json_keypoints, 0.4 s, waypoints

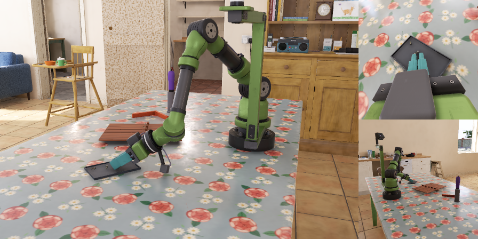R 351 387 21, 82 13 -56, 16 -99 0, 6. Camera -163 1224 426, 33 -90 -27, -94 -35 0
{"arm": {"points": [252.4, 371.0, 88.0, 348.8, 400.0, 21.3, 353.0, 374.0, 21.3]}}

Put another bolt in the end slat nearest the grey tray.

{"arm": {"points": [254.1, 368.0, 110.1, 350.3, 396.8, 43.1, 354.4, 371.3, 43.1]}}
